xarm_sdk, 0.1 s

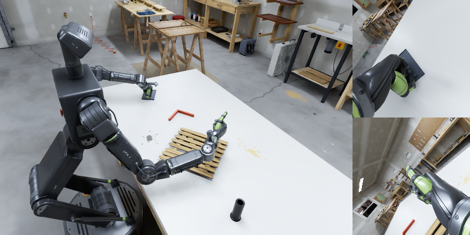R 619 -248 228, 25 96 11, 95 -27 14, 0, tips 68 93 79, 22 38 69, 6 32 59, -11 29 57, -27 38 69. L 532 411 10, 3 -3 -100, -66 -75 0, 0, tips 17 -37 106, 18 -58 108, 7 -43 74, -10 -40 66, -22 -39 60. Base. Camera -56 -1004 942, 41 70 -59, 88 -48 4
right.set_servo_cartesian([618.7, -247.8, 228.4, 52.5, -79.6, -157.5])
right.set_gripper_position(0)
right.move_thumb(68.2, 93.3, 79.3)
right.move_index(21.8, 37.5, 69.4)
right.move_middle(5.5, 31.8, 59.0)
right.move_ring(-11.2, 29.4, 56.5)
right.move_little(-27.1, 37.7, 69.4)
left.set_servo_cartesian([532.3, 411.3, 10.0, 179.8, -2.5, -41.6])
left.set_gripper_position(0)
left.move_thumb(17.0, -36.9, 105.8)
left.move_index(18.3, -58.0, 107.6)
left.move_middle(6.6, -43.1, 73.6)
left.move_ring(-9.8, -40.0, 65.6)
left.move_little(-21.6, -39.0, 59.5)
base.move(0.0, 0.0, 0.0)

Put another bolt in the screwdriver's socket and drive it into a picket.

right.set_servo_cartesian([618.1, -249.8, 228.7, 54.0, -79.8, -159.1])
right.set_gripper_position(2)
right.move_thumb(64.7, 95.2, 79.4)
right.move_index(22.5, 39.1, 65.0)
right.move_middle(5.4, 35.7, 56.1)
right.move_ring(-11.9, 31.6, 53.6)
right.move_little(-27.3, 38.6, 67.3)
left.set_servo_cartesian([532.2, 411.1, 10.1, 179.8, -2.5, -41.6])
left.set_gripper_position(3)
left.move_thumb(16.9, -36.9, 105.8)
left.move_index(18.1, -57.8, 107.6)
left.move_middle(6.6, -42.5, 72.9)
left.move_ring(-9.8, -39.6, 65.4)
left.move_little(-21.5, -38.9, 59.5)
base.move(0.0, 0.1, 0.0)
